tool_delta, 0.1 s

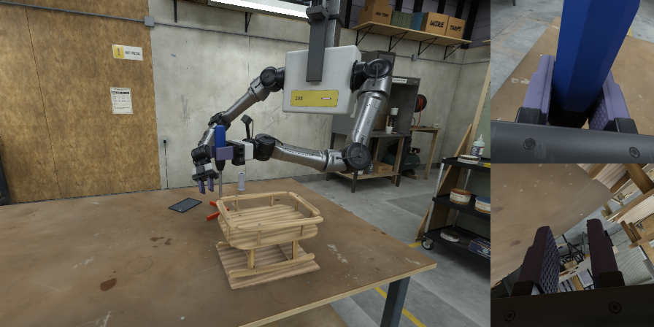R -153 353 908, 22 72 -65, 93 -36 -9, 28. L -81 148 691, -85 2 -53, -53 0 85, 32. Base. Camera 519, 1 25 97, 100 -3 0

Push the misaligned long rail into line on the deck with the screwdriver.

R524461497510513471500 L501500500500500500488 B500500500
